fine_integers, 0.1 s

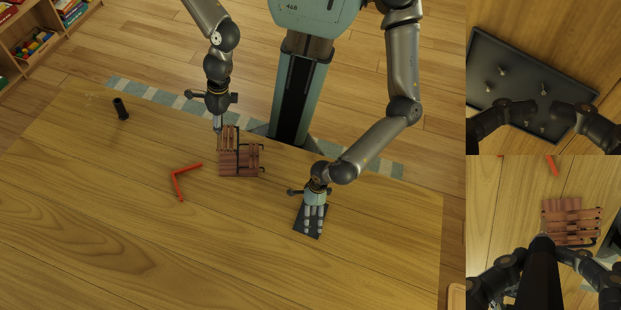R 535 -154 332, 3 -3 -100, -94 -35 -2, 21, tips 0 -22 144, 23 77 145, 0 17 145, -23 78 145. L 562 207 34, 6 2 -100, -93 -36 -7, 9, tips 0 14 129, 23 -103 129, 0 -12 131, -23 -102 129. Base. Camera 1106 123 1143, -50 -20 -85, -37 93 0
53477,-15431,33206,25758,-17812,683,2126,0,-2161,14425,2303,7716,14515,0,1735,14514,-2303,7751,14498,56152,20748,3419,-25427,17491,-591,865,0,1386,12857,2303,-10289,12892,0,-1249,13060,-2303,-10231,12933,0,0,0

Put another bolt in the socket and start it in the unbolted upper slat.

53523,-15452,33168,25758,-17810,694,668,0,-81,13536,2303,7718,14512,0,-1255,13016,-2303,7807,14527,56150,20750,3421,-25426,17490,-595,847,0,1335,12857,2303,-10302,12919,0,-1180,13048,-2303,-10254,12913,8,-6,-1
